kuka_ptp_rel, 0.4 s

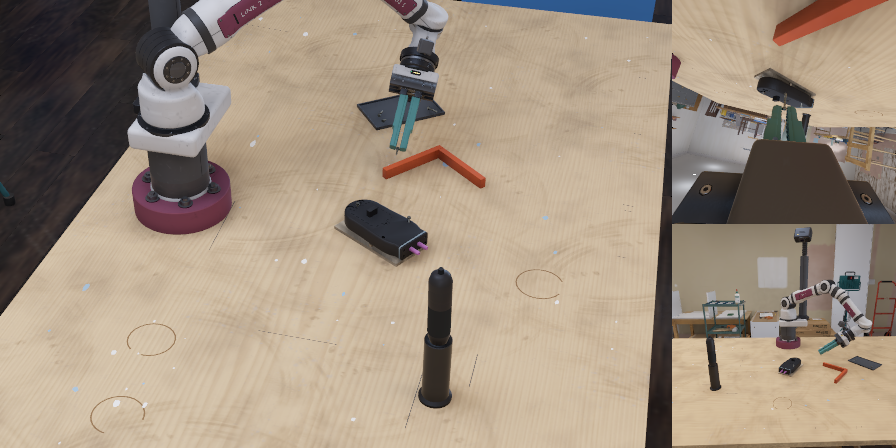R joints -44 62 72 -72 113 -77, 352 148 95, -2 -83 -55, 99 7 -15, 6. Camera 686 -1460 1160, -21 77 -60, 96 26 -1

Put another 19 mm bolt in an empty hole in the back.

PTP_REL {A1 4.70, A2 4.15, A3 7.91, A4 -10.07, A5 9.50, A6 9.25}
GRIP(0.1)
